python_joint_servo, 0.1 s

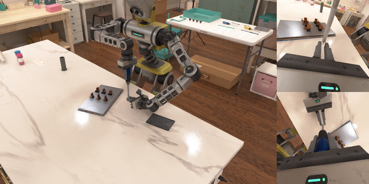R joints 96 -11 -88 79 -84 92 3, 357 141 978, 0 1 -100, 100 -5 0, 31. L joints 58 61 -100 90 -12 56 -125, 358 153 819, -9 -96 -26, -100 9 0, 11. Torso joints 390. Base. Camera 1246 1035 1683, -62 -56 -54, -67 74 0
right.servo_j([1.674, -0.184, -1.536, 1.385, -1.474, 1.599, 0.055])
right.gripper.move(0.031)
left.servo_j([1.007, 1.065, -1.744, 1.571, -0.212, 0.972, -2.183])
left.gripper.move(0.011)
torso.move(0.390)
base.move(0.000, 0.000, 0.000)

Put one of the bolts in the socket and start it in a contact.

right.servo_j([1.679, -0.184, -1.531, 1.384, -1.470, 1.604, 0.054])
right.gripper.move(0.000)
left.servo_j([1.007, 1.070, -1.743, 1.568, -0.213, 0.980, -2.184])
